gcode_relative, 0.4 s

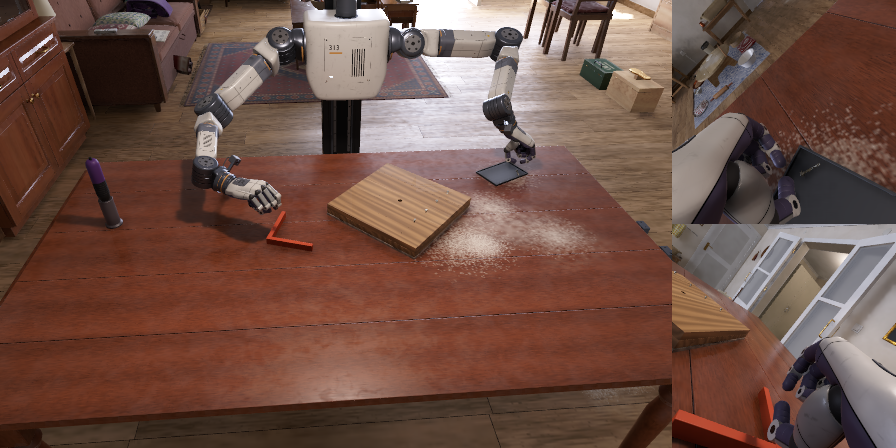R 684 -254 76, 29 55 -78, 37 69 62, 4, tips 18 33 106, 18 61 108, 7 44 74, -10 40 66, -21 39 60. L 402 559 28, 0 0 -100, -12 -99 0, 3, tips 18 -34 107, 18 -60 108, 7 -43 74, -10 -40 66, -21 -39 60. Base. Camera 1732 -163 856, -78 6 -62, 8 100 0

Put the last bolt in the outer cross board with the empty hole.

T1 G91 G1 X0.0 Y0.0 Z0.0 A0.0 B0.0 C0.0 S4.3
T2 G91 G1 X10.2 Y0.4 Z-15.0 A0.0 B0.0 C0.0 S3.0
